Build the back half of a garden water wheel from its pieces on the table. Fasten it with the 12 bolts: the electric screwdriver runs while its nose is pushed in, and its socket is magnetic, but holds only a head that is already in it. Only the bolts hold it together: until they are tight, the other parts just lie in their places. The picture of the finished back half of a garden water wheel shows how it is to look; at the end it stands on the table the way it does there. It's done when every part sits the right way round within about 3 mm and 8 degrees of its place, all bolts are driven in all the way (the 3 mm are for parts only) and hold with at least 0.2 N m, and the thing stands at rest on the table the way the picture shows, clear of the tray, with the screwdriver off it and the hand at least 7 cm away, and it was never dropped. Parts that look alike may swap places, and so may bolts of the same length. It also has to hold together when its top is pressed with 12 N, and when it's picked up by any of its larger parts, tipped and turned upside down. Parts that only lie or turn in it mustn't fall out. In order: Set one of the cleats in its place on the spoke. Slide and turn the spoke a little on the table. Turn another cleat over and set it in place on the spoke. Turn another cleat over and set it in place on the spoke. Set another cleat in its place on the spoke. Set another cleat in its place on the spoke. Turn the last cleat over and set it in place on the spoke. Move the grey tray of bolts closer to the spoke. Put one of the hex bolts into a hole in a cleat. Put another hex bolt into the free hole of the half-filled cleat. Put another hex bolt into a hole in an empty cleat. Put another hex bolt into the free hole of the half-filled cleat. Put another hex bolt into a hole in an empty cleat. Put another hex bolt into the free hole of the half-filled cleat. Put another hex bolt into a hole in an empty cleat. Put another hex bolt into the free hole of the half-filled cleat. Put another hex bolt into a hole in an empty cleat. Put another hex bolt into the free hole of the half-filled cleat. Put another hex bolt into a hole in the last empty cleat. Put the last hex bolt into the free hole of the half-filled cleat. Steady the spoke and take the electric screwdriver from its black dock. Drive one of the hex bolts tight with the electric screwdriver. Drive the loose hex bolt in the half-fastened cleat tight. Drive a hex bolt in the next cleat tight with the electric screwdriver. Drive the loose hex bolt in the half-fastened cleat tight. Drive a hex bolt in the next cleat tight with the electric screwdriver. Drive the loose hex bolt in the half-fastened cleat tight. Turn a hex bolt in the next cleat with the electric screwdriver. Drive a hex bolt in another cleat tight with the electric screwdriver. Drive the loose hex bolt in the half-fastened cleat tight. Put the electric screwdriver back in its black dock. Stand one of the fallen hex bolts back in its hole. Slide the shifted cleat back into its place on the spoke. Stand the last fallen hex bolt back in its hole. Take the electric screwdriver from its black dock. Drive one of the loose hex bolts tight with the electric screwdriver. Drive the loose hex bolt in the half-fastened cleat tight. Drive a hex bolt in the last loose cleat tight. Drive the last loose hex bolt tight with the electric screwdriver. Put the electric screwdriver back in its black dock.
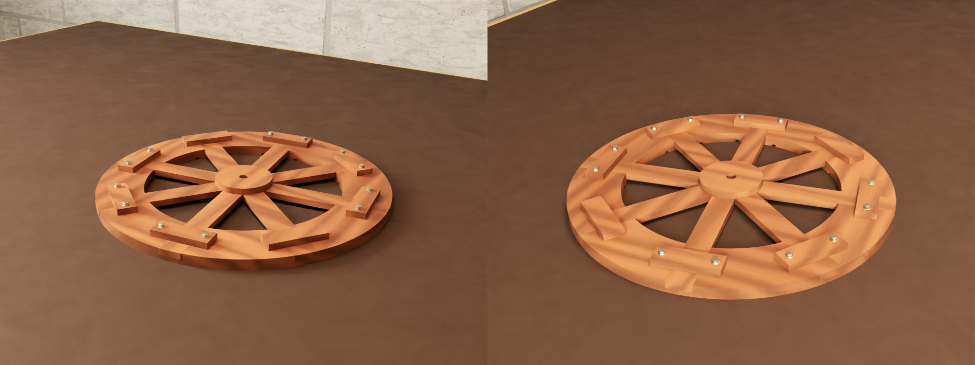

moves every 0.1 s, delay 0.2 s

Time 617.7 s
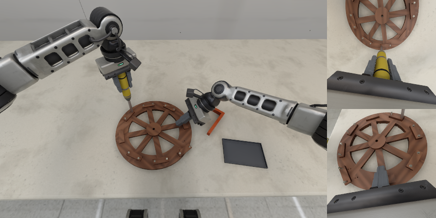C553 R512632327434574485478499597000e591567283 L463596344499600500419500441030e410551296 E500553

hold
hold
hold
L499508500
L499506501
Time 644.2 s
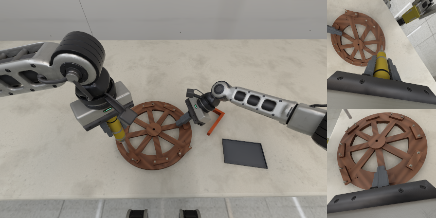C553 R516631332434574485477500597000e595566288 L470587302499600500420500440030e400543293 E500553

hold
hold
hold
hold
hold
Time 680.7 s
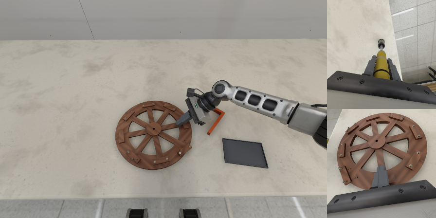C553 R513631327434573485478499597000e592567282 L317573287500600500452499412030e368527237 E500553

L501528501
L500529501
L499528501
L499525501
L500521501
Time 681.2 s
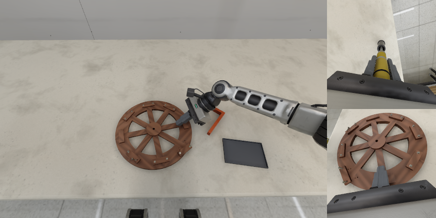C553 R513631327434573485478499597000e592567282 L317587287500600500452499412030e368528236 E500553

L500515501
L500510500
L500507500
L500506501
L500505502
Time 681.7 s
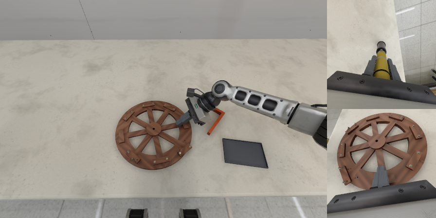C553 R513631327434573485478499597000e592567282 L316596287500600500452500412030e368529238 E500553

hold
hold
hold
hold
hold
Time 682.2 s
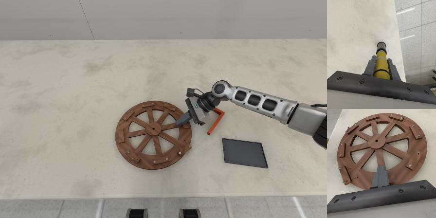C553 R512631327434573485478499597000e591567282 L316597287500600500452500412030e368530238 E500553

L499503501500500500522
hold
hold
hold
hold
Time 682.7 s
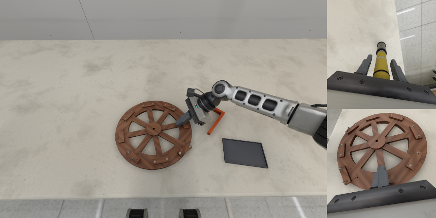C553 R513631327434573485478499597000e591567282 L316598287500600500452500412052e368530239 E500553

L500497501
L500493501
L500485501
L499476501
L499467501
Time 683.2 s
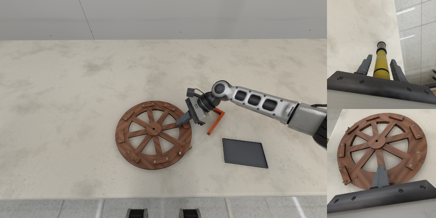C553 R513631327434573485478499597000e592567282 L316596287500600500452500412052e368529238 E500553

L500461501
L500459502
L500462502
L500473501
L501485501
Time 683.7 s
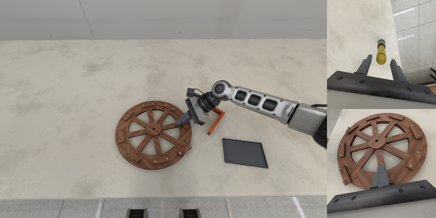C553 R513631327434573485478499597000e591567282 L316574287500600500452500412052e368527238 E500553

L501494501
hold
hold
hold
hold
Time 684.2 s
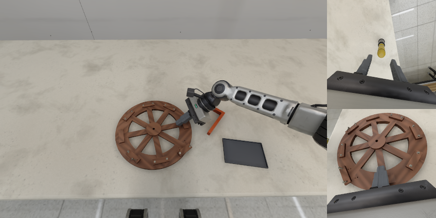C553 R513631327434573485478499597000e591567282 L316569287500600500452500412052e368527238 E500553

hold
hold
hold
hold
hold
hold
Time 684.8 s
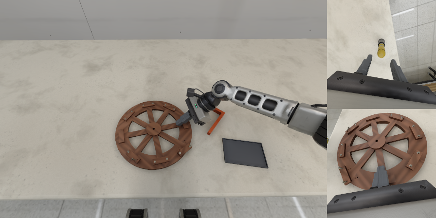C553 R513631327434573485478499597000e591567282 L316569287500600500452500412052e368527238 E500553

hold
hold
hold
hold
hold
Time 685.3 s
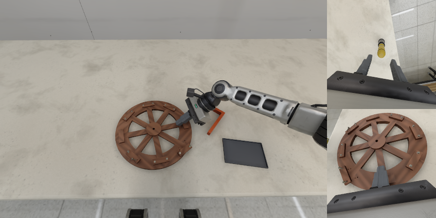C553 R513631327434573485478499597000e591567282 L316569287500600500452500412052e368527238 E500553

hold
hold
hold
hold
hold
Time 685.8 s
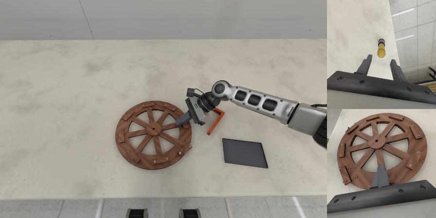C553 R513631327434573485478499597000e591567282 L316569287500600500452500412052e368527238 E500553

hold
hold
hold
hold
hold
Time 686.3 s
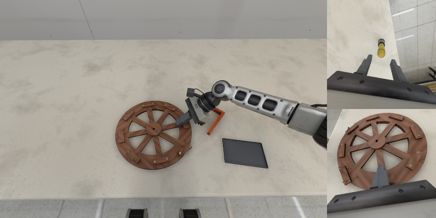C553 R513631327434573485478499597000e591567282 L316569287500600500452500412052e368527238 E500553

hold
hold
hold
hold
hold
hold
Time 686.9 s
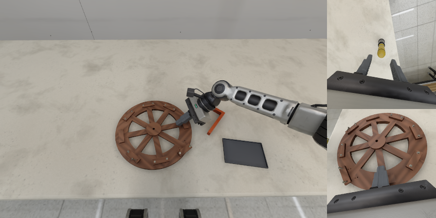C553 R513631327434573485478499597000e591567282 L316569287500600500452500412052e368527238 E500553

hold
hold
hold
hold
hold
hold
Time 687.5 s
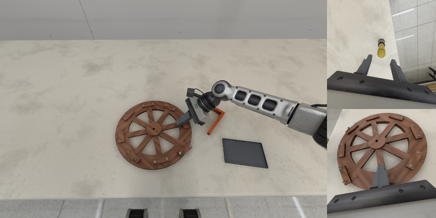C553 R513631327434573485478499597000e591567282 L316569287500600500452500412052e368527238 E500553

hold
hold
hold
hold
hold
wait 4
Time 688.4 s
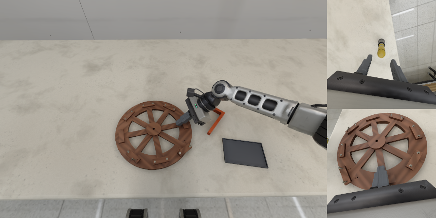C553 R513631327434573485478499597000e591567282 L316569287500600500452500412052e368527238 E500553

hold
hold
hold
hold
hold
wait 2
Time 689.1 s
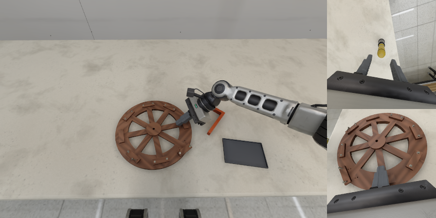C553 R513631327434573485478499597000e591567282 L316569287500600500452500412052e368527238 E500553

hold
hold
hold
hold
hold
hold
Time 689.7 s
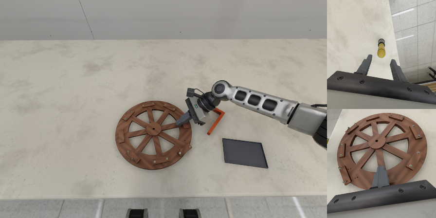C553 R513631327434573485478499597000e591567282 L316569287500600500452500412052e368527238 E500553

hold
hold
hold
hold
hold
hold
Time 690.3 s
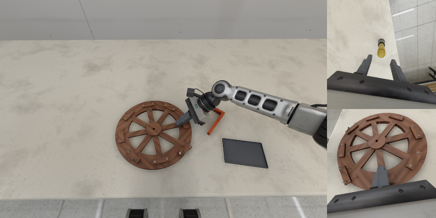C553 R513631327434573485478499597000e591567282 L316569287500600500452500412052e368527238 E500553

hold
hold
hold
hold
hold
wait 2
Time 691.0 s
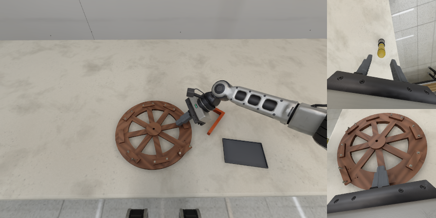C553 R513631327434573485478499597000e591567282 L316569287500600500452500412052e368527238 E500553

hold
hold
hold
hold
hold
hold
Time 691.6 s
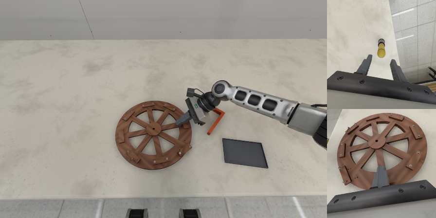C553 R513631327434573485478499597000e591567282 L316569287500600500452500412052e368527238 E500553

hold
hold
hold
hold
hold
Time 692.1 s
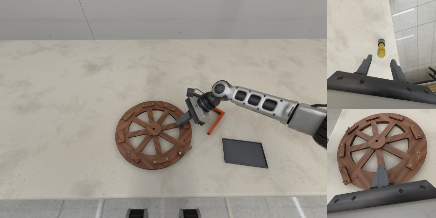C553 R513631327434573485478499597000e591567282 L316569287500600500452500412052e368527238 E500553

hold
hold
hold
hold
hold
hold
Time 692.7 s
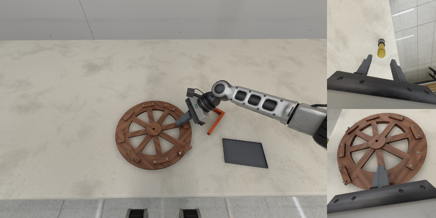C553 R513631327434573485478499597000e591567282 L316569287500600500452500412052e368527238 E500553

hold
hold
hold
hold
hold
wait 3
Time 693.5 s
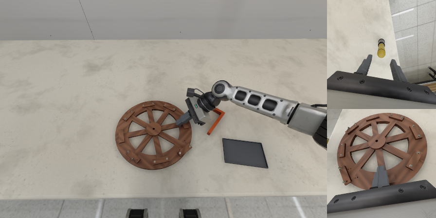C553 R513631327434573485478499597000e591567282 L316569287500600500452500412052e368527238 E500553

hold
hold
hold
hold
hold
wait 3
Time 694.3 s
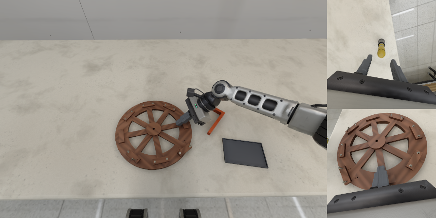C553 R513631327434573485478499597000e591567282 L316569287500600500452500412052e368527238 E500553

hold
hold
hold
hold
hold
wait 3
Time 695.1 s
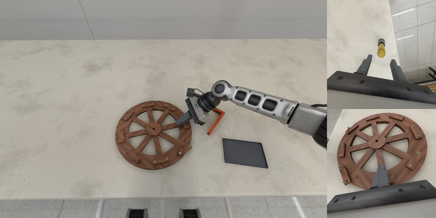C553 R513631327434573485478499597000e591567282 L316569287500600500452500412052e368527238 E500553

hold
hold
hold
hold
hold
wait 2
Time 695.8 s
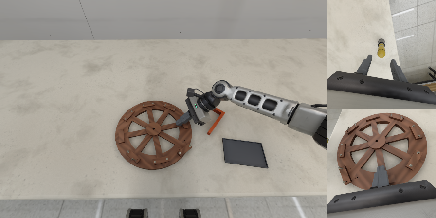C553 R513631327434573485478499597000e591567282 L316569287500600500452500412052e368527238 E500553

hold
hold
hold
hold
hold
hold
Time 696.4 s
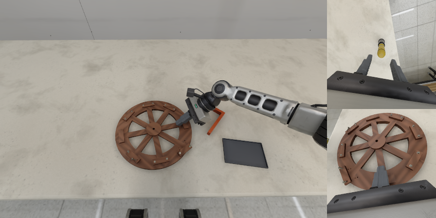C553 R513631327434573485478499597000e591567282 L316569287500600500452500412052e368527238 E500553

hold
hold
hold
hold
hold
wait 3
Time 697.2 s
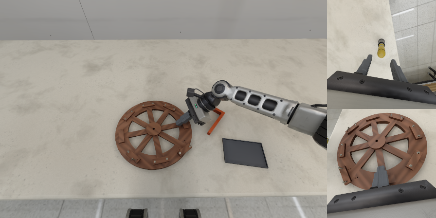C553 R513631327434573485478499597000e591567282 L316569287500600500452500412052e368527238 E500553

hold
hold
hold
hold
hold
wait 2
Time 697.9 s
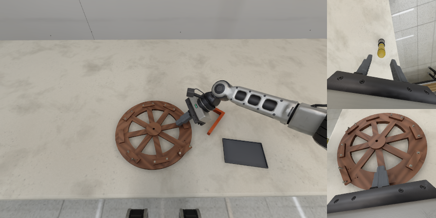C553 R513631327434573485478499597000e591567282 L316569287500600500452500412052e368527238 E500553

hold
hold
hold
hold
hold
hold
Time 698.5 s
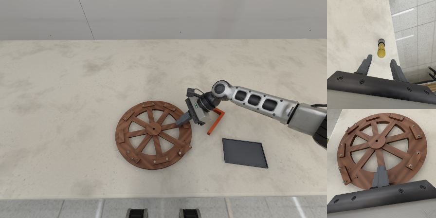C553 R513631327434573485478499597000e591567282 L316569287500600500452500412052e368527238 E500553

hold
hold
hold
hold
hold
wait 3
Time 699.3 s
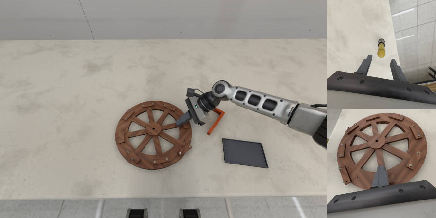C553 R513631327434573485478499597000e591567282 L316569287500600500452500412052e368527238 E500553

hold
hold
hold
hold
hold
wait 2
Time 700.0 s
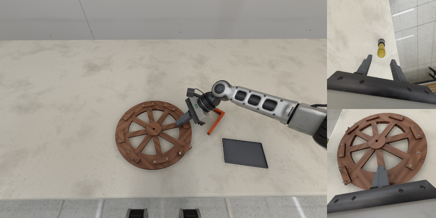C553 R513631327434573485478499597000e591567282 L316569287500600500452500412052e368527238 E500553

hold
hold
hold
hold
hold
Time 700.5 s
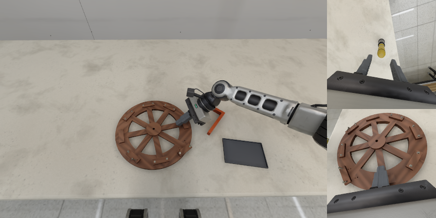C553 R513631327434573485478499597000e591567282 L316569287500600500452500412052e368527238 E500553

hold
hold
hold
hold
hold
L501499501
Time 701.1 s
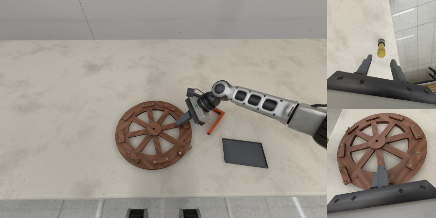C553 R513631327434573485478499597000e591567282 L316569287500600500452500412052e368527238 E500553

R501510497 L503498501500500500497
R500509497 L509498502499499499507
R500508497 L517501502499499498495
R500506497 L527504502499500496500
R500505497 L536506501498499494494
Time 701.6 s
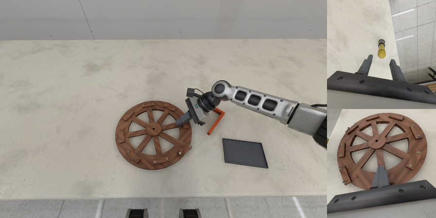C553 R513631327434574485478499597000e592567282 L319569287501600499453500412049e368526235 E500553

R500503498 L544511502497499493500
R500502498 L550515503497499492494
R500500498 L553515503497498491500e501498487
R500498498 L553514502497498491493
R500495499 L553513503497499491500
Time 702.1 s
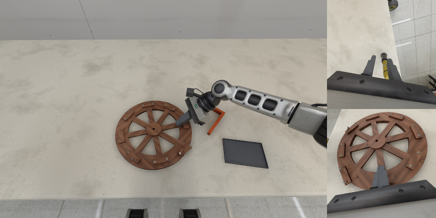C553 R513631326435574485478500597000e592567282 L345575288514599494455501411032e368523226 E500553

R501494500 L553513503497499491494
R501495500 L552514503497498491500
R500496500 L551514503497498492495
L550514503497499492500
R499499500 L549513504497499492497
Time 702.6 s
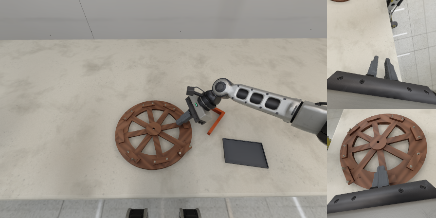C553 R513628326435574485477500597000e593565282 L373582289529595489458502409014e368521224 E500553

L549515503497499491500
L548517502497498491500
L547518502497498492500
L548520502497499492500
L548523503497499492500
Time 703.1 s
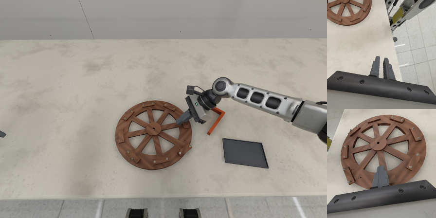C553 R512628326435574485477500597000e593565282 L400591290543589484460502408011e368524229 E500553

L546525503497499492500
L546524503496499492500
L546521504496499492500
L546520503497499492500e505516525
L546520502497498492500
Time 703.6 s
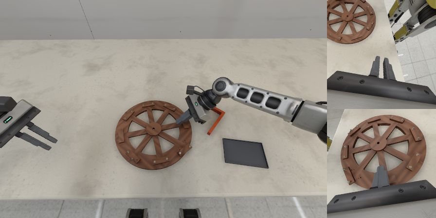C553 R512628326435574485477500597000e593565282 L424603291555581479462501408011e368533242 E500553

L547521501497498493500
L547523501497499493500e510524527
L545522502497499493500
L541520502497499493500
R500499500 L533517500497499494500
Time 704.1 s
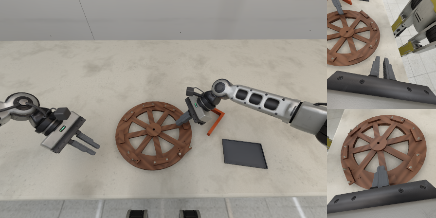C553 R516628331435574484477500597000e597565287 L454615297566571475465501406011e378545260 E500553

L525514501498499496500
L516510501499499497500
L508506500
L503503500
R500500500
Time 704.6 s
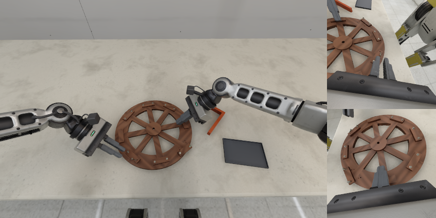C553 R513628326435574485477500597000e593565282 L465622293573563473466500406011e379553263 E500553

hold
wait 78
L501500500
L503502499
L506504498500501500500
L509507497
